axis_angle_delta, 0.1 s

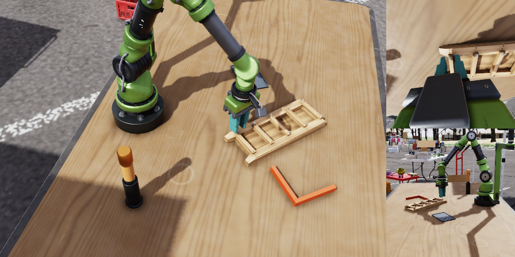R 329 -24 65, -1 -2 -100, 62 78 -2, 22. Camera 374 -795 888, -16 65 -74, 97 24 1

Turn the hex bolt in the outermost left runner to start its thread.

position: -0.1 -0.1 -0.2; rotation: 0.25 -0.13 0.96 3.9
